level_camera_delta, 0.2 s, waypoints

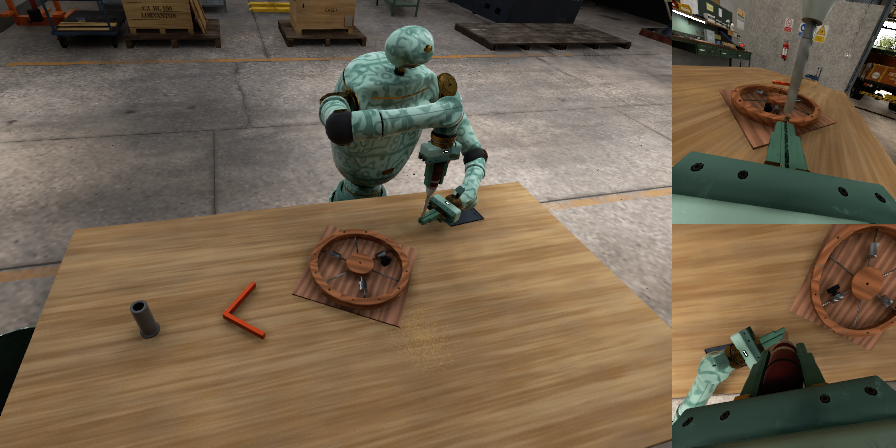R 337 620 913, 3 99 -9, -93 0 -36, 35. L 343 788 923, -82 9 -56, -56 0 83, 2. Base. Camera 1631, 4 66 75, 100 -6 0

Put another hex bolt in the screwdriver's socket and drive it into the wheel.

R500507502500500500490 L500500501500500500498 B500501500
